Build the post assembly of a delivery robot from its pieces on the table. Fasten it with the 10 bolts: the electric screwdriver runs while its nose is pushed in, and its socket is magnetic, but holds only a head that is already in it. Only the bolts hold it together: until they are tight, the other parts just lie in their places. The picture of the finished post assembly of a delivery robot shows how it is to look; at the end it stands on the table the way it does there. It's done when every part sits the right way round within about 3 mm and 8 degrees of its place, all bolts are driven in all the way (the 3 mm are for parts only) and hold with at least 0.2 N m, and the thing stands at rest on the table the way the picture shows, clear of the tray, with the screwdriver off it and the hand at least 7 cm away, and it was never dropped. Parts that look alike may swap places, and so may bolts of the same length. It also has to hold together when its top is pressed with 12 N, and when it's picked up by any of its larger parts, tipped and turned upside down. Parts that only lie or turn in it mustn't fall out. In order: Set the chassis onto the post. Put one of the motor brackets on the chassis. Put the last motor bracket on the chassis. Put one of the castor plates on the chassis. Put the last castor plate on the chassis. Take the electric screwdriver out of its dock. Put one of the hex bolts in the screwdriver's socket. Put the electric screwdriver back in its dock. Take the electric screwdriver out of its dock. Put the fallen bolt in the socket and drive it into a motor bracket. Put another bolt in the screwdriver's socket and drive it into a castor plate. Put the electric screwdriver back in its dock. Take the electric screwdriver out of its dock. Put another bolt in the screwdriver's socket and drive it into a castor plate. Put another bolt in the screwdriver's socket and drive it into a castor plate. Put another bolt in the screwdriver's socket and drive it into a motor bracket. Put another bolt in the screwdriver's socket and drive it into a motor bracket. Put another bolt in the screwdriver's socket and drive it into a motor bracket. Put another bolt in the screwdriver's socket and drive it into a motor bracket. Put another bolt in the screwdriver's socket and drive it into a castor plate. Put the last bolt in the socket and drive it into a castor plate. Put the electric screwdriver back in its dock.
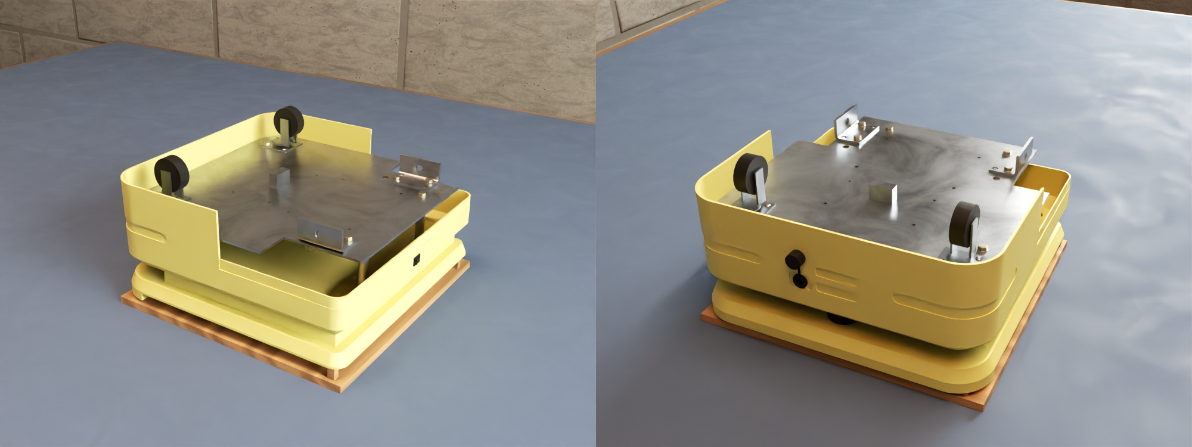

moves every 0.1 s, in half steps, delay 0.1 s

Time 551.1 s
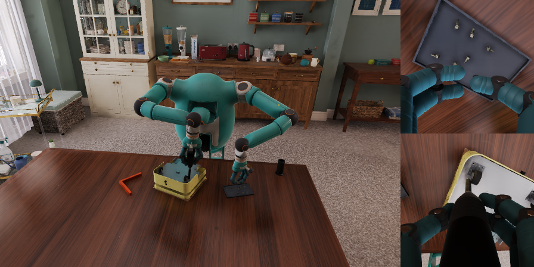C527 R489681523493600507400493502022t500480645i512521647m488517646e430623558 L552721532499600500423500436005t500512629i512489631m488489631e616639563

R500502500
hold
hold
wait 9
R497496499
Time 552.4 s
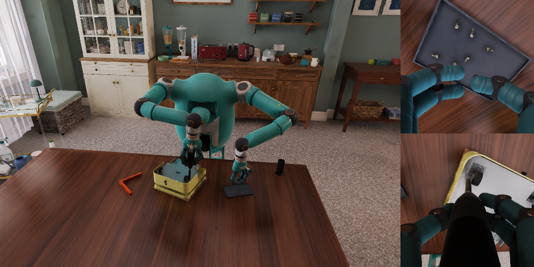C527 R489682523493600507400493502022t500480645i512521647m488517646e430624558 L552720532499600500423500436005t500512629i512489631m488489631e616639563

hold
R500498500
hold
hold
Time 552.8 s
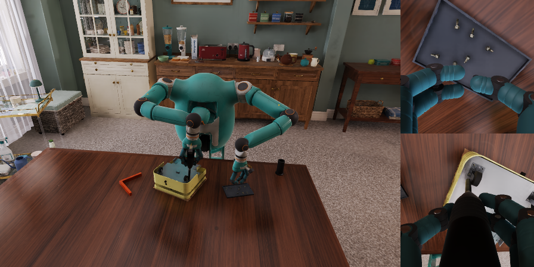C527 R489682522493600507400493502022t500480645i512521647m488517646e429624558 L552720532499600500423500436005t500512629i512489631m488489631e616639563

hold
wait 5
R500502500
R500506500
hold
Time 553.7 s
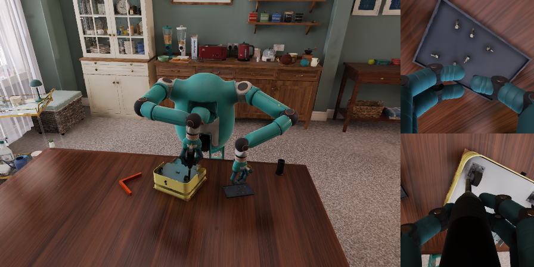C527 R489682522493600507400493502022t500480645i512521647m488517646e430624558 L552720532499600500423499436005t500512629i512489631m488489631e616639563

hold
hold
hold
hold
R501500502
